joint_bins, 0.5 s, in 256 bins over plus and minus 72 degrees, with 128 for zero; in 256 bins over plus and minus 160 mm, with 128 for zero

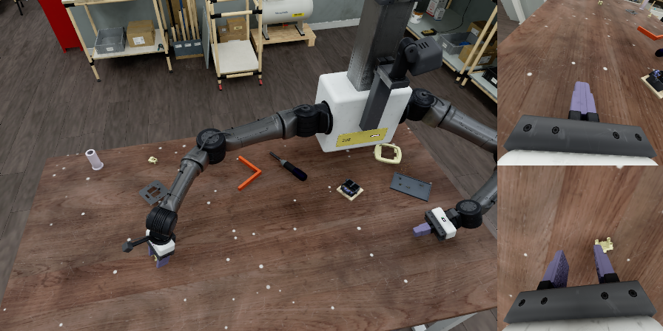R joints 99 84 -102 56 82 -72 -144, 408 -832 838, 15 -28 -95, -88 -48 0, 44. L joints 81 46 -96 108 145 -28 108, 491 46 840, 0 -94 -34, -100 0 0, 0. Torso joints 150. Base. Camera 929 -604 1824, -65 11 -75, 19 98 -2

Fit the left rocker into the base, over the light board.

127 128 131 113 137 119 111 119 128 128 128 128 128 128 128 0 128 128 128 128
